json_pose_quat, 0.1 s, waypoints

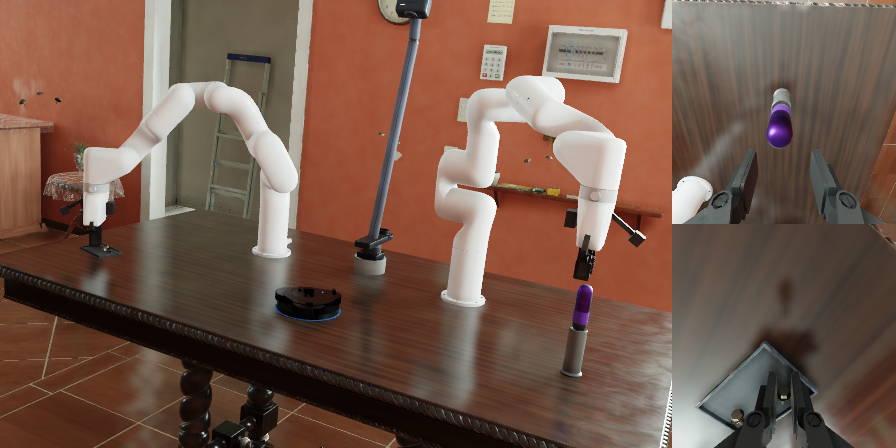R 414 -755 33, 1 0 -100, -84 -54 -1, 14. L 384 682 252, 0 -1 -100, 100 3 0, 52. Camera 1949 877 649, -86 -45 -23, -48 88 9
{"right": {"position": [0.414, -0.755, 0.033], "rotation": [0.002, -0.878, 0.479, -0.004], "gripper": 0.014}, "left": {"position": [0.384, 0.682, 0.252], "rotation": [0.004, 0.698, 0.716, -0.003], "gripper": 0.052}}

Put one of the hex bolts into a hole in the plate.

{"right": {"position": [0.415, -0.747, 0.081], "rotation": [0.002, -0.878, 0.479, 0.000], "gripper": 0.000}, "left": {"position": [0.385, 0.683, 0.253], "rotation": [0.004, 0.701, 0.713, 0.000]}}
